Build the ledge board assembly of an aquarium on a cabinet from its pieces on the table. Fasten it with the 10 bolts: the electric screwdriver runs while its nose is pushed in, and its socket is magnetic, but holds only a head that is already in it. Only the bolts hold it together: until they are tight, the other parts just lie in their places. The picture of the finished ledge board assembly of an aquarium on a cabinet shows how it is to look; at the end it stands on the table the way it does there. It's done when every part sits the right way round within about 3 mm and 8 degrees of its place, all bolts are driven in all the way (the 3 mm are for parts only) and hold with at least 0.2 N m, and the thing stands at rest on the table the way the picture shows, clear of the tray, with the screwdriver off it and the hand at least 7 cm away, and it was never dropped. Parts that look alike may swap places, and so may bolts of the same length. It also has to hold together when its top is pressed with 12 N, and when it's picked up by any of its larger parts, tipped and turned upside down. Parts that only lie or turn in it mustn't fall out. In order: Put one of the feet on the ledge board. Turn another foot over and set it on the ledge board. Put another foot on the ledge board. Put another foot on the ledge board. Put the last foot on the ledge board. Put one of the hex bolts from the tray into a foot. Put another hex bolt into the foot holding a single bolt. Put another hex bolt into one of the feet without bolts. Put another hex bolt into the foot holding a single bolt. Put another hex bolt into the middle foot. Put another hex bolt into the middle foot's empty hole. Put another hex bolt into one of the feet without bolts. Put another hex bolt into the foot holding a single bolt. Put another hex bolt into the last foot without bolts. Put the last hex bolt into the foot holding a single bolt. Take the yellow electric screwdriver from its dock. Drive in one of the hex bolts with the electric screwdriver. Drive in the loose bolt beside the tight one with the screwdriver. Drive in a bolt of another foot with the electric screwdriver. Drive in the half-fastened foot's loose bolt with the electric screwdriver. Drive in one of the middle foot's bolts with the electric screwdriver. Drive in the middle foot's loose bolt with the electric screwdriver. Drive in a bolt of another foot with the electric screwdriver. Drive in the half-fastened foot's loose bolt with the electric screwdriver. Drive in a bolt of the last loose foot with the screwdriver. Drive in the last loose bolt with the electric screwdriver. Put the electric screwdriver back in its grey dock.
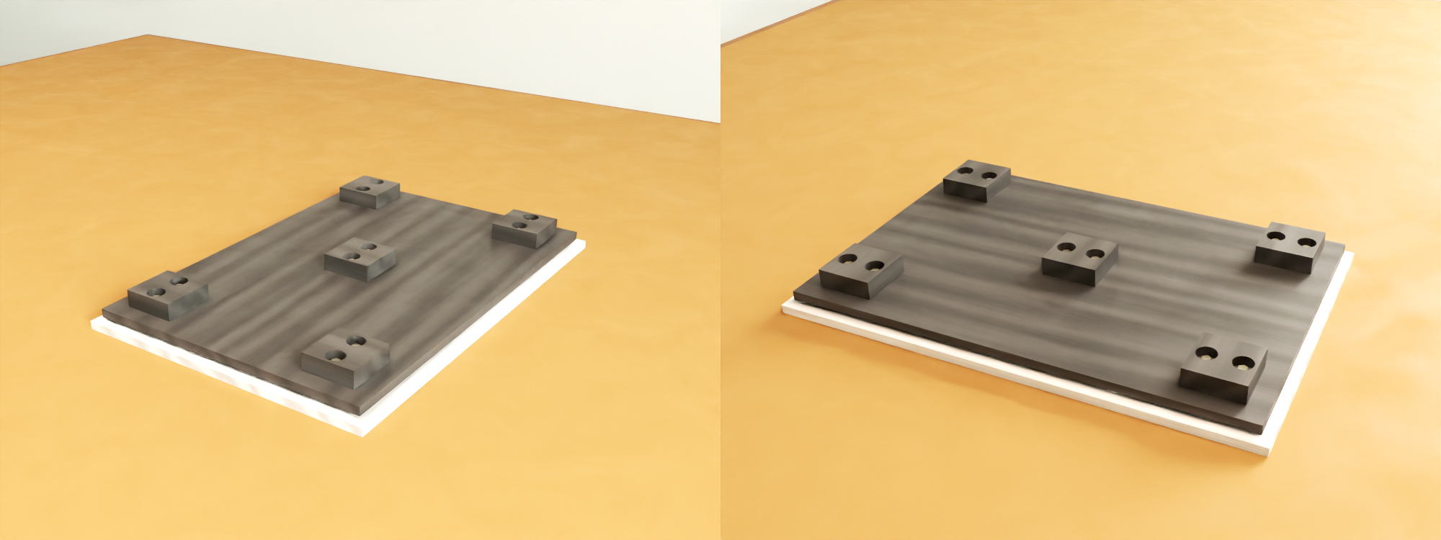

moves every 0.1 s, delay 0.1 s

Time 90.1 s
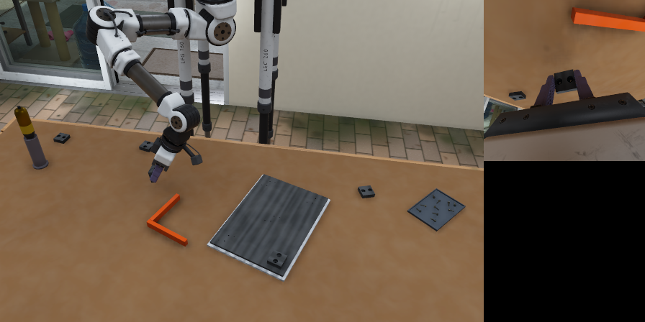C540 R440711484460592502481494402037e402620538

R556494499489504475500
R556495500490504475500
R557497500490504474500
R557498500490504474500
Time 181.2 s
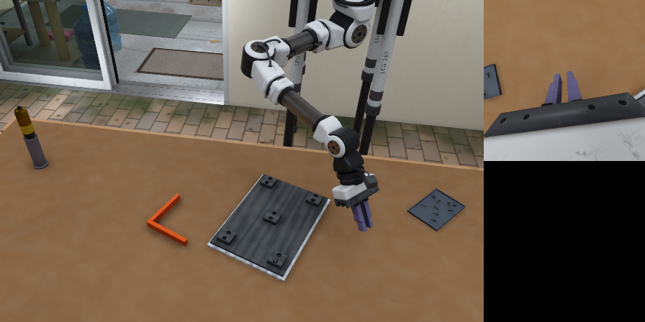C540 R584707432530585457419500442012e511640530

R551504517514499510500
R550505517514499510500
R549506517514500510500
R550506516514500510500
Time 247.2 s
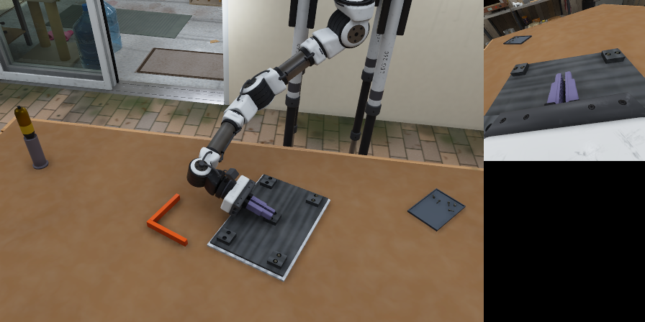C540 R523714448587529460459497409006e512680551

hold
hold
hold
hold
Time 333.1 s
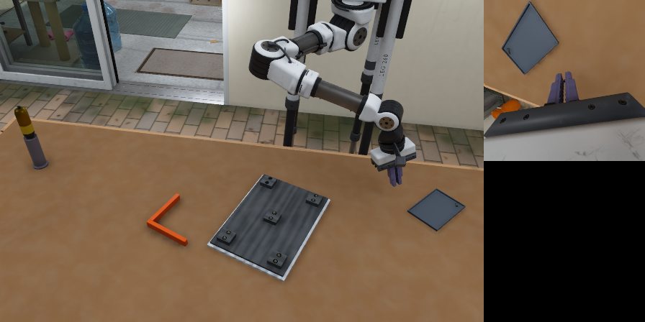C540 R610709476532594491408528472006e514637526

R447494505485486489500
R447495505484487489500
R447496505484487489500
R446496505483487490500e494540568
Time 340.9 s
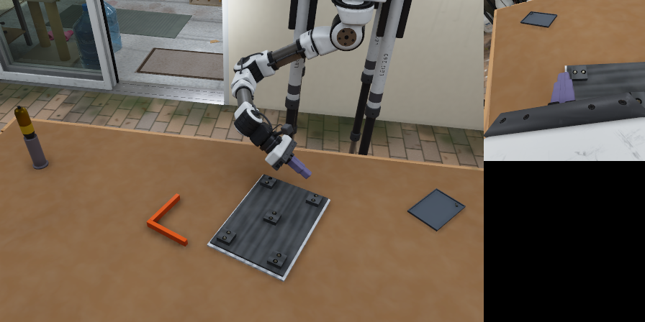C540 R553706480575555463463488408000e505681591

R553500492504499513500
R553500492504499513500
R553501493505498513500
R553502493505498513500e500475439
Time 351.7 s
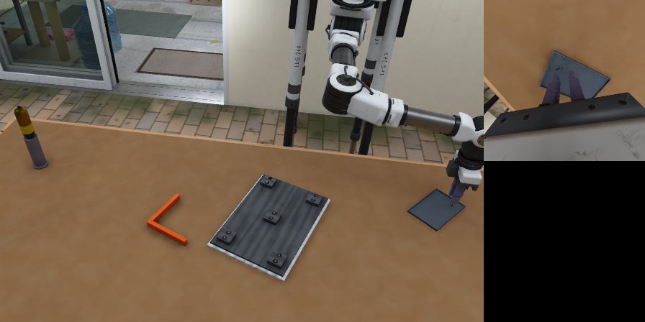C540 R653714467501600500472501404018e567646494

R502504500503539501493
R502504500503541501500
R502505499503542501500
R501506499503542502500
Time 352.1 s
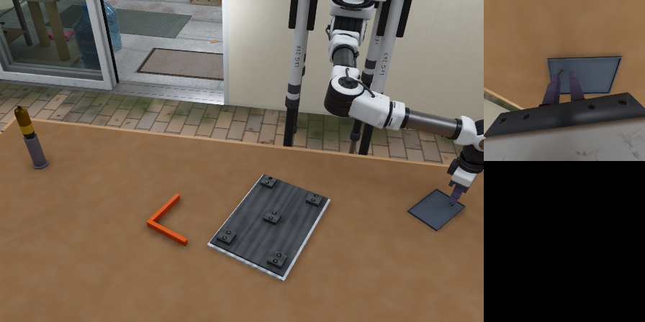C540 R654716467501600504431503428018e568647494

R501506500503541502504
R501506500502538503500
R502506500502534503500
R502507500502525502500e503508501
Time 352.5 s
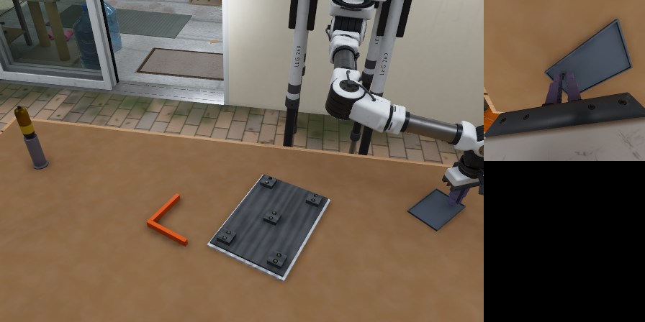C540 R654718467501600507402502480011e569649494

R501507500501516501500
R500507500501508501500
R500506499
R500505500500500500500
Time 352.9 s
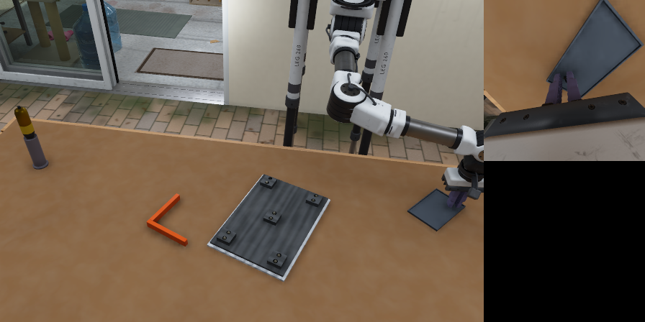C540 R654721467500600509400500507011e571652494

R500504500
R500503500
hold
R500502500
hold
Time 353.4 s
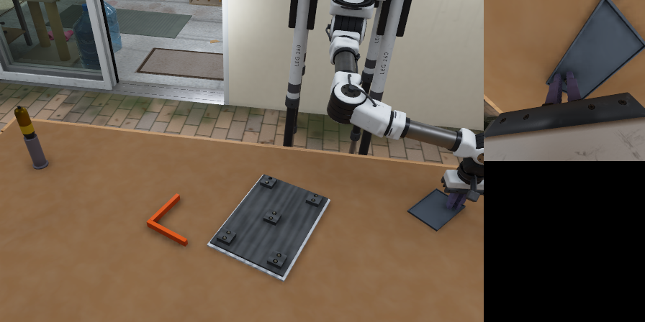C540 R654723467501600509400500507011e571653494

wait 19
R500502500500500500489
hold
hold
hold
hold
hold
R500500500
R500494500
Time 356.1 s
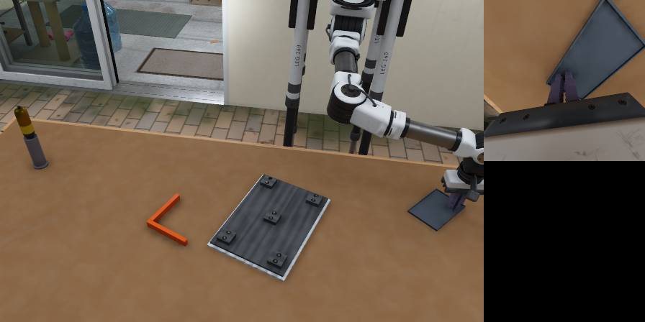C540 R654723467501600509400500507006e571653494

R495487501499499499500
R485481502498496496500
R473480504496493493500
R461482507494490490500
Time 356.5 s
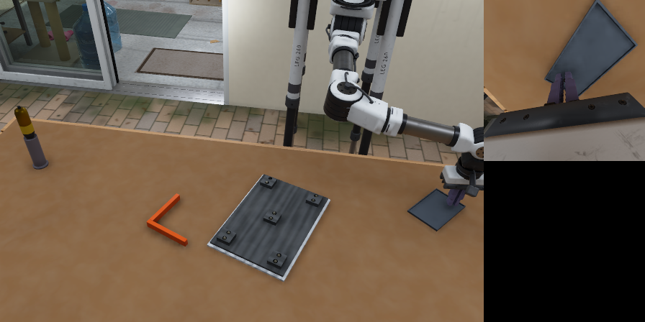C540 R652718467503600508400502504006e566651495

R454486509493488488500
R450489509492488487500
R450491509491488487500
R449492509490488487500e437515552
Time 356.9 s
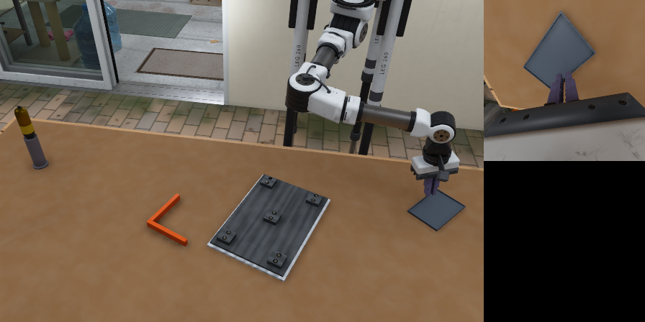C540 R633712470519598499403519487006e539650506

R449493509489487488500
R449494509489488489500
R449494508488488489500
R448495509488488489500
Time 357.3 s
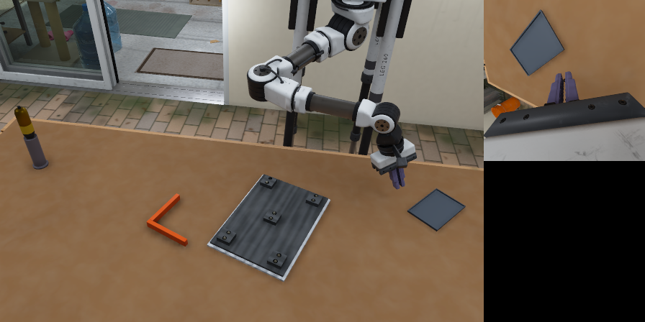C540 R612708473538592489411532466006e514656529

R448495509487489489500
R448496509486489489500
R449497510485489490500
R448497510485490491500e500527564
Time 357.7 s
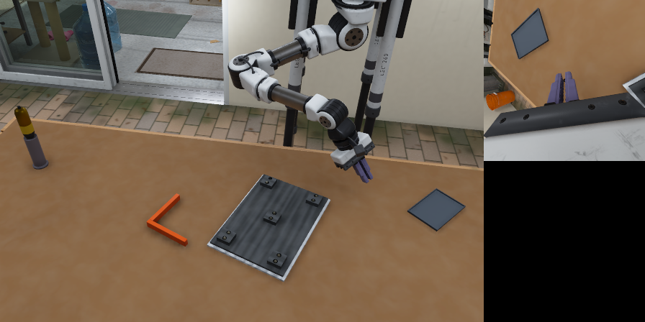C540 R590706477555581479425537446006e501665560

R448498510485490491500
R448498509484490491500
R448499509483491491500
R448498509483492491500
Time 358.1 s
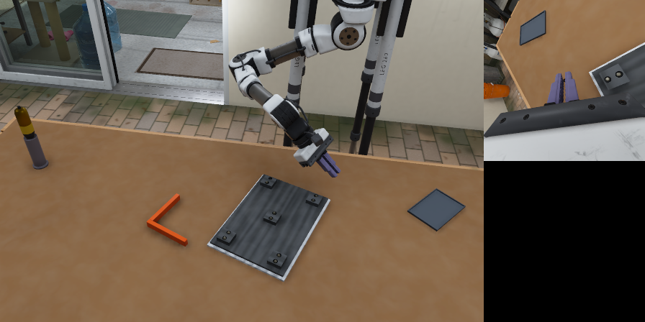C540 R567705481569566471439532428006e503676585

R448499509482492491500
R447500509482493492500
R447502509482494492500
R448505509482495493500
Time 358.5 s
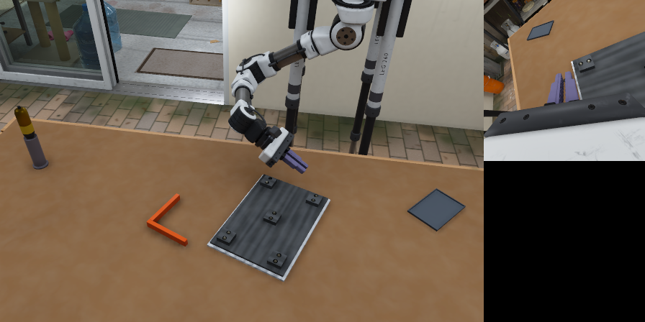C540 R545704485581548464451519415006e509686595

R455509507484496493500
R468514505488497495500
R481517503493498498500
R492514501
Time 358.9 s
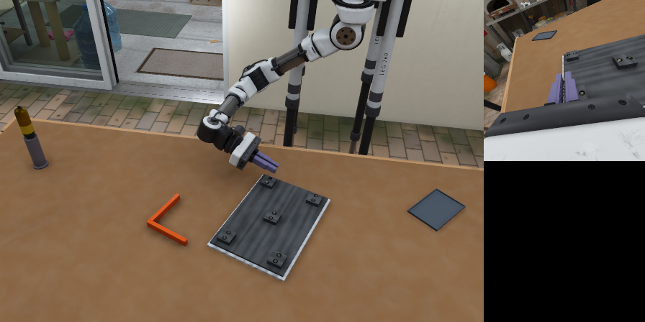C540 R526707488587530460457504410006e513692594

R498510500
R501508499
R501506499
R501504499
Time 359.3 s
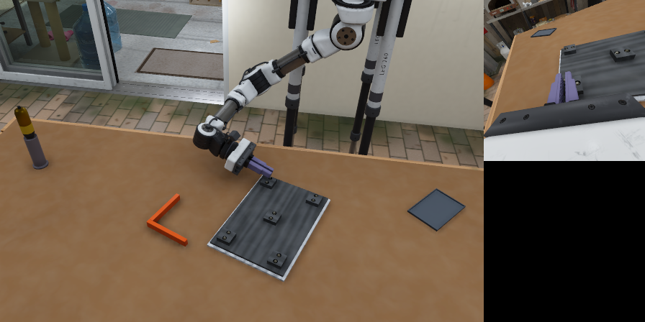C540 R524712488587529460458502409006e513693592

R500503500
R500503500
R500502500
hold
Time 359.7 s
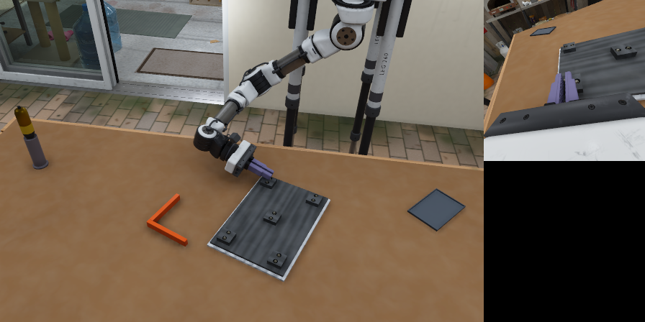C540 R524714488587529460458502409006e514694592

hold
hold
hold
hold
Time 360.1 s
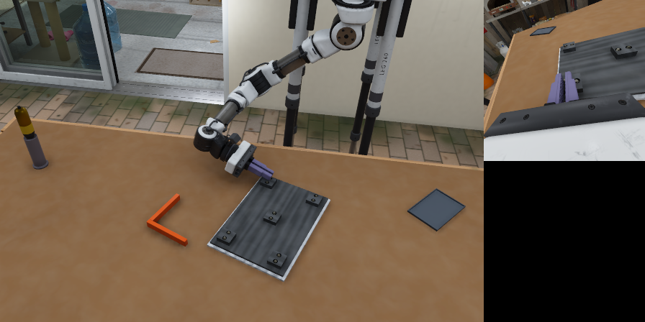C540 R524714488587529460458502409006e514694592

hold
hold
hold
hold
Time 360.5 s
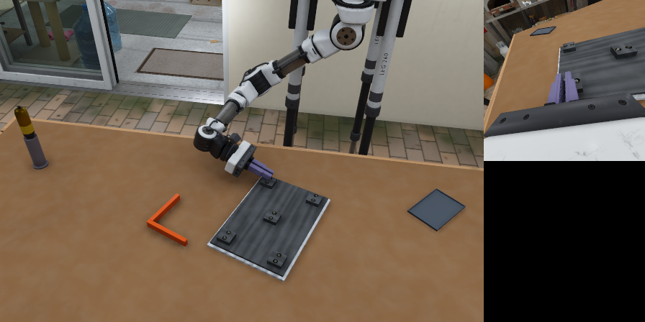C540 R524714488587529460458502409006e514694592

hold
hold
hold
hold
hold
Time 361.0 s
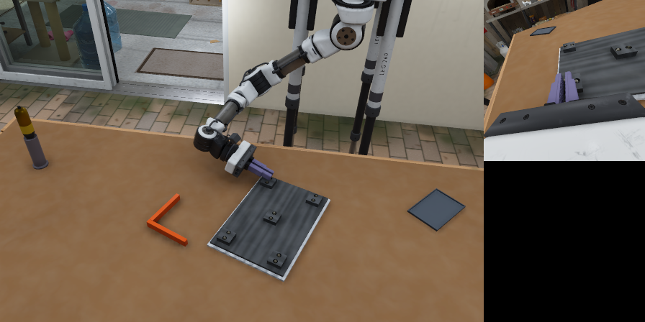C540 R524714488587529460458502409006e514694592

hold
hold
hold
hold
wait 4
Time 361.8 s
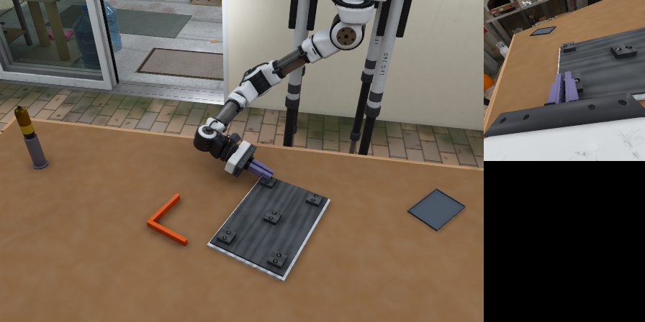C540 R524714488587529460458502409006e514694592

hold
hold
hold
hold
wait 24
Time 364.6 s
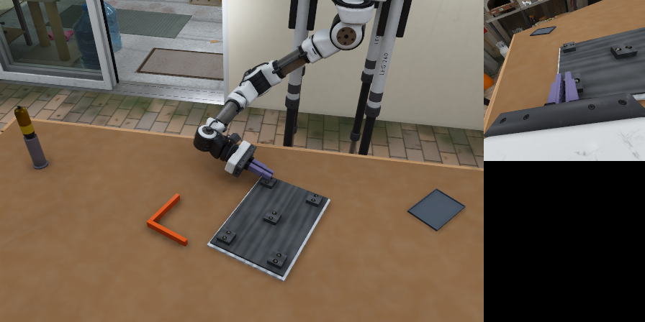C540 R524714488587529460458502409006e514694592

hold
hold
hold
hold
hold
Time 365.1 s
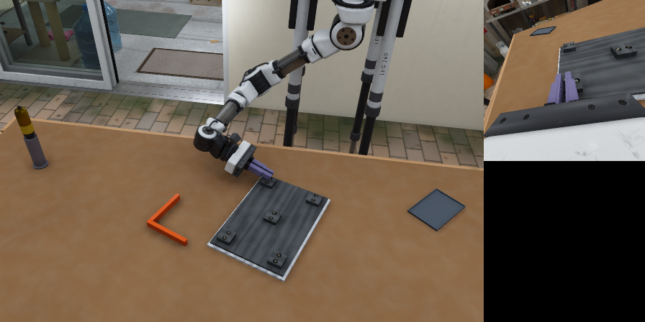C540 R524714488587529460458502409006e514694592

hold
hold
hold
hold
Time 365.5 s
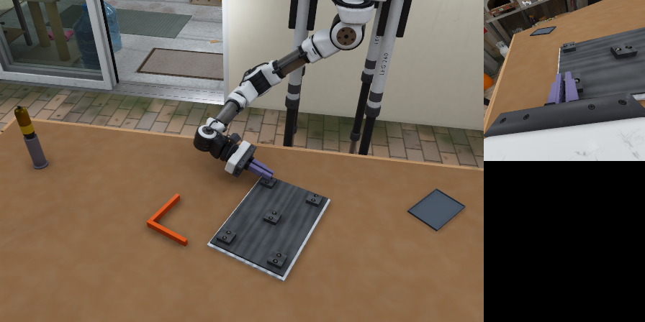C540 R524714488587529460458502409006e514694592

hold
hold
hold
hold
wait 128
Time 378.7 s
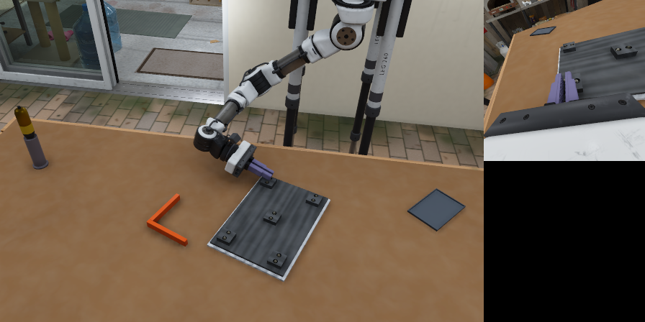C540 R524714488587529460458502409006e514694592

hold
hold
hold
hold
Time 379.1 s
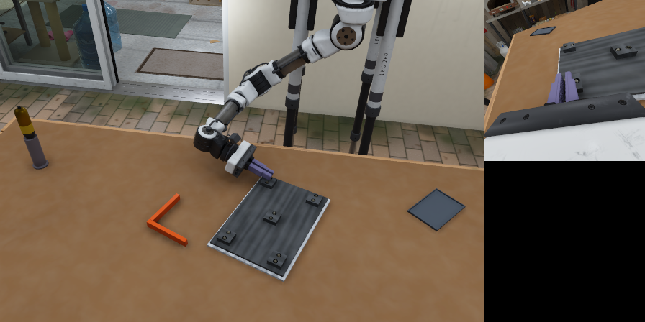C540 R524714488587529460458502409006e514694592

hold
hold
hold
hold
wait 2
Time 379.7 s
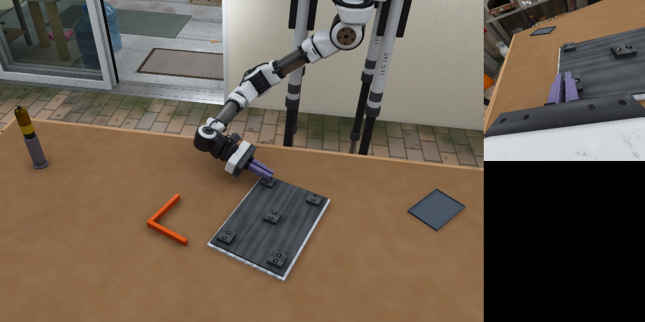C540 R524714488587529460458502409006e514694592

hold
hold
hold
hold
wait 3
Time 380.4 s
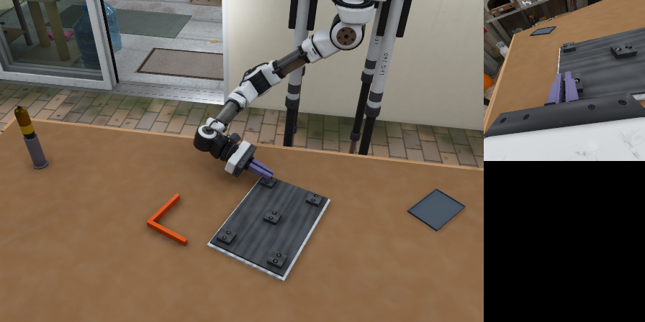C540 R524714488587529460458502409006e514694592

hold
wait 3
R500500500500500500514
R500500500500500500506
hold
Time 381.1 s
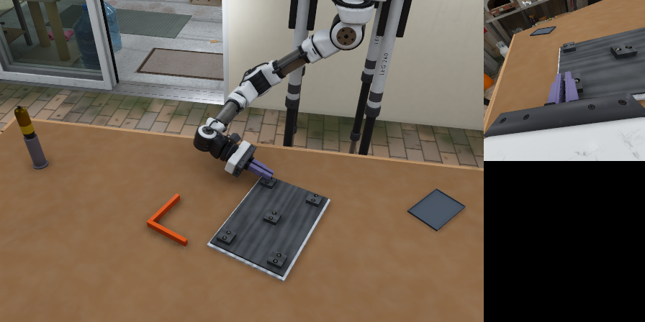C540 R524714488587529460458502409006e514694592

hold
hold
hold
R500498500
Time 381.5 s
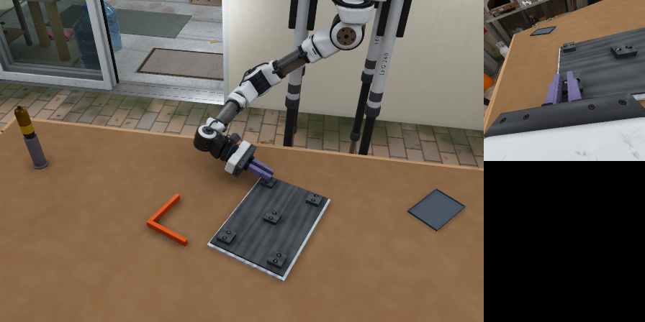C540 R524714488587529460458502409012e514694592

R500493500
R499485500
R497475501500500501500
R491468503502500503500
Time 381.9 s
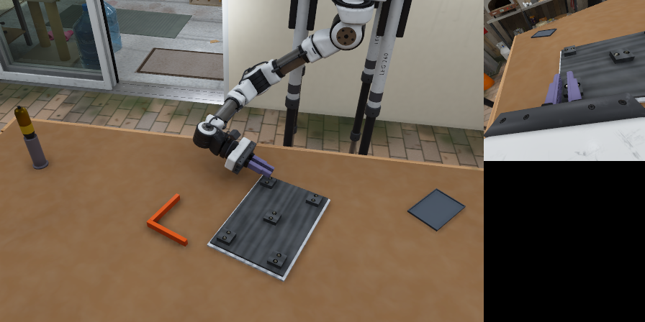C540 R524709488587529460458502409012e513693592

R481464505504500507500
R471463507506500511540
R464465510508500514540
R460467511509500516540
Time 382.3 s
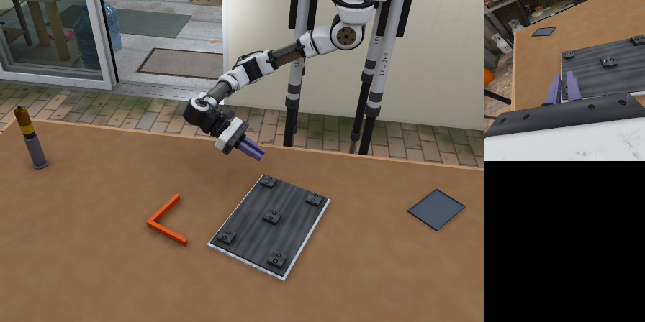C540 R514694490583542463458502409012e506682593

R458470512509500517540
R457472512509501518539
R455473512509501518500
R454474513509501518500
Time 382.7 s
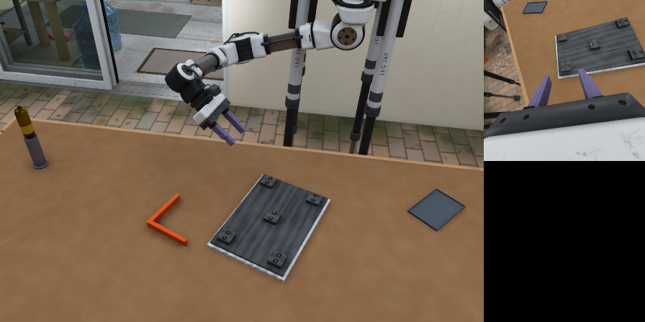C540 R496682495568566469456503410061e498662593

R454475513509501519500
R454476512510501519500
R454476512510501519500
R454477512510501519500
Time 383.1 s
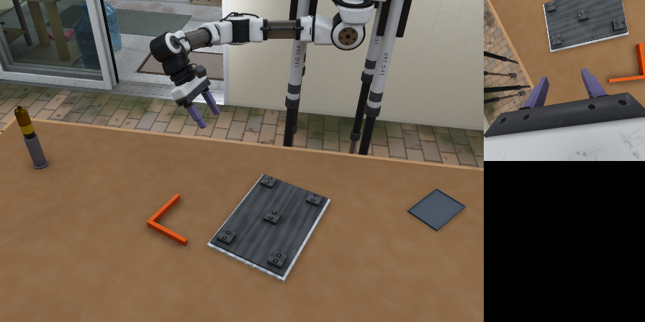C540 R476671500547586479454503411064e495643589

R453478513509501519500
R453479513509501519500
R456480512509501519500
R461482511508501517500
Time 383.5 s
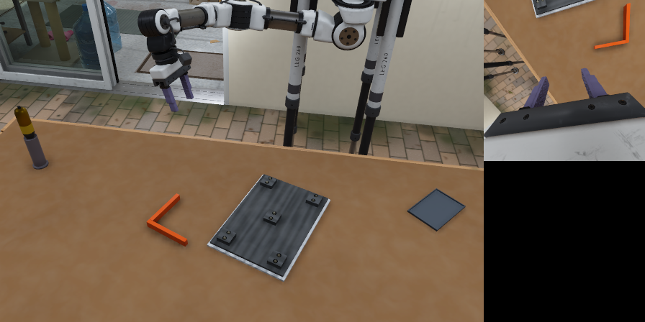C540 R457661506522597490452502412064e495628583

R467486509507501514500
R474491507505501511500
R483494504503500507500
R490497503502500504500
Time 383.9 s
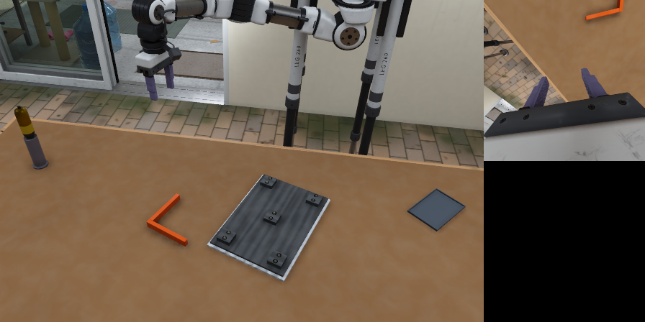C540 R444656509503600498451500413064e497619579

hold
hold
hold
hold
hold
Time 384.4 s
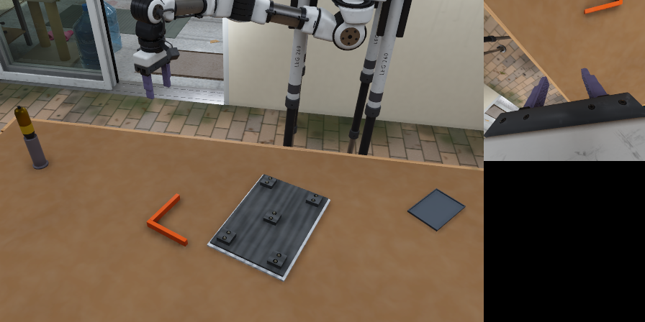C540 R442655509501600500451500413064e497618578

R500500500
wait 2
B500499500
B501496500
B502491500
B502486500
B503482500
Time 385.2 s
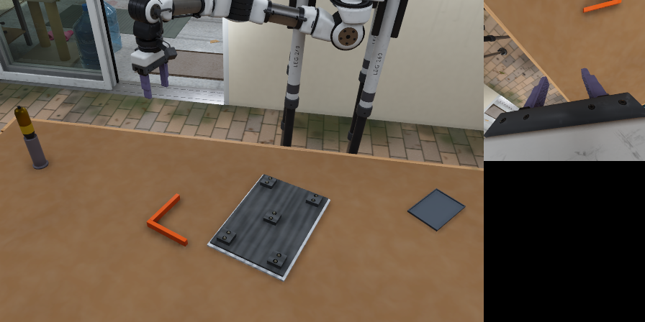C540 R440655509501600500451500413064e495618578

B503479500
B504476500
B505472500
B506469500
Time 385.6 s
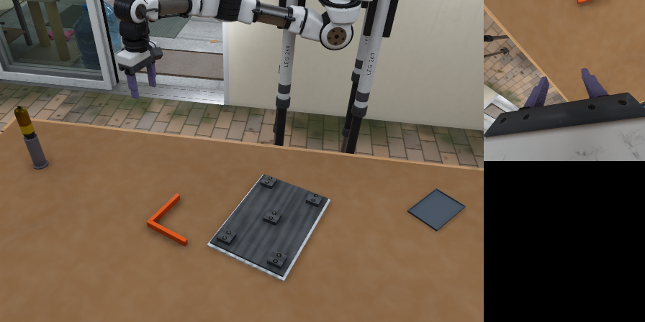C540 R430655509501600500451500413064e486618578

B506466500
B506463500
B506460500
B507459500
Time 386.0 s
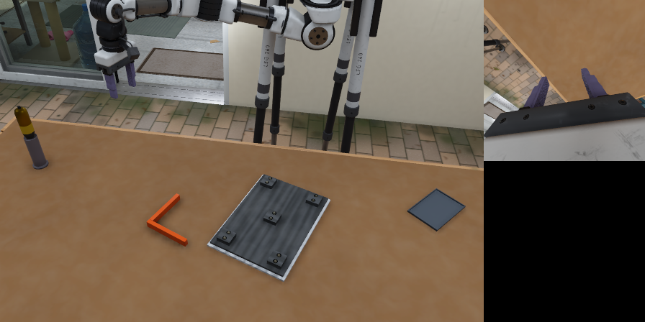C540 R415655509501600500451500413064e472618578

B508458500
B508456500
B507455500
B507455500
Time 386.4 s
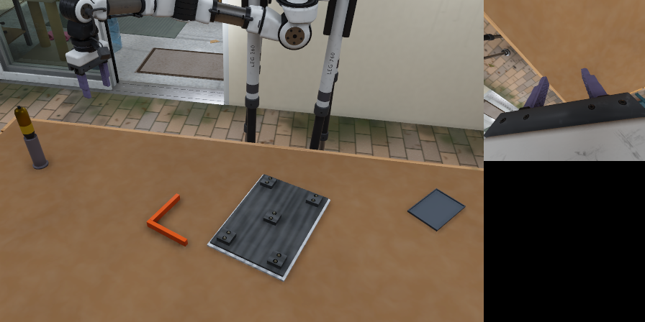C540 R397655509501600500451500413064e453618578

B508455499
B508455500
B508456500
B507458500
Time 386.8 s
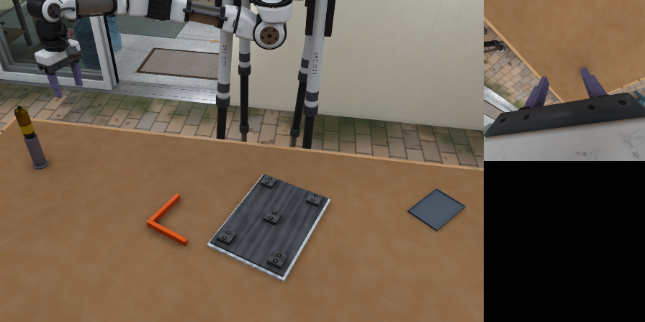C540 R377655509501600500451500413064e434618578

B507459500
B506461500
B506463500
B506466500
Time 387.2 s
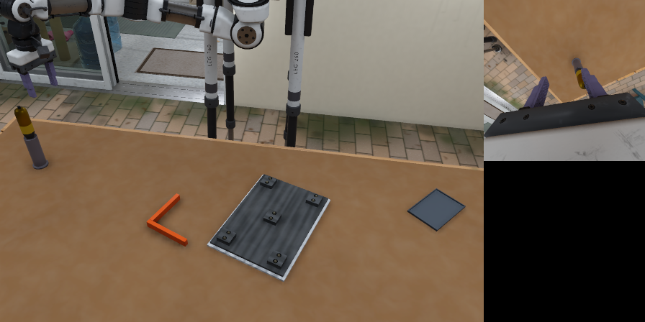C540 R359655509501600500451500413064e416618578

B506469500
B505472500
B504476500
B503479500
